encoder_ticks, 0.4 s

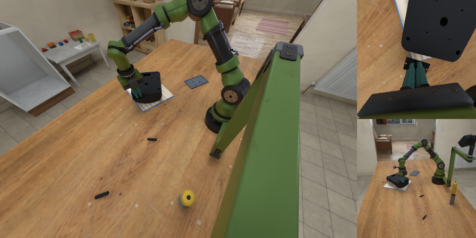R joints 11 37 43 92 -54 78 -134, 428 134 112, -1 -9 -100, -44 -89 9, 7. Camera 16 436 537, 29 -51 -81, -87 -49 0
2171,2471,2541,3091,1433,2941,520,7

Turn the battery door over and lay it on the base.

2262,2497,2531,2997,1436,2975,301,0
